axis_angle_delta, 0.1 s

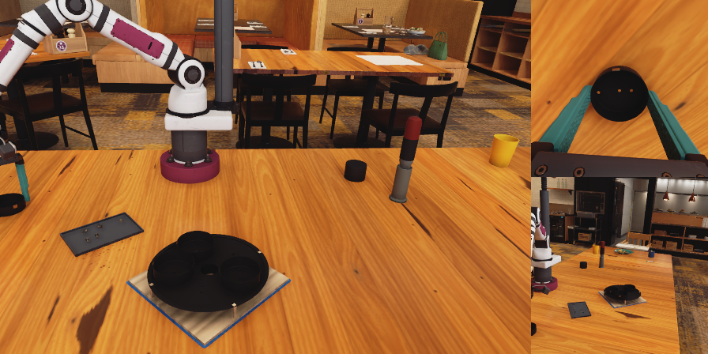R 199 -420 21, 1 -1 -100, 62 -78 1, 72. Camera 1101 59 519, -89 13 -44, 13 99 4

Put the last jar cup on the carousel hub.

position: 0.1 0.0 0.5; rotation: 0.05 0.03 1.00 0.3; gripper: 6.2
